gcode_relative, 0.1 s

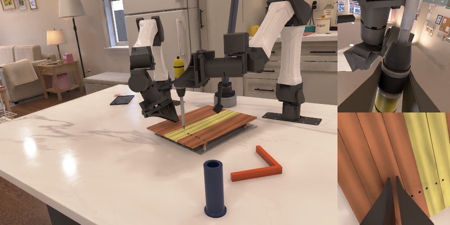R 356 -9 56, -7 43 -90, 32 86 39, 8. L 413 62 206, 30 -95 0, 95 30 1, 32. Camera 1110 585 411, -73 -60 -32, -61 79 -10

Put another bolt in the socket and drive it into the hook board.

T1 G91 G1 X0.0 Y0.0 Z0.0 A0.0 B0.0 C0.0 S7.7
T2 G91 G1 X0.3 Y-0.1 Z-1.5 A0.0 B-0.1 C0.0 S26.5
